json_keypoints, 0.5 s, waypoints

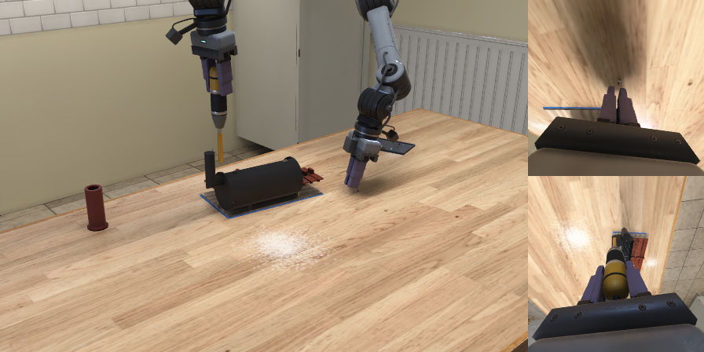R 374 -308 318, -3 11 -99, -97 -24 0, 36. L 408 43 31, -6 -25 -97, 98 -22 0, 8. Base. Camera 1569 -876 647, -81 46 -38, 50 87 -1
{"right": {"points": [377.1, -322.2, 436.9, 401.0, -301.6, 317.8, 346.9, -315.2, 317.7]}, "left": {"points": [414.9, 72.3, 147.1, 421.7, 39.8, 30.9, 394.4, 45.8, 31.0]}, "base": [0.0, 0.0, 0.000]}

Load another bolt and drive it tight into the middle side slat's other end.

{"right": {"points": [377.6, -322.5, 438.3, 384.1, -306.3, 319.1, 364.7, -311.1, 319.1]}, "left": {"points": [415.7, 72.1, 143.6, 423.0, 39.4, 27.5, 394.7, 45.7, 27.6]}, "base": [0.1, 0.0, 0.000]}
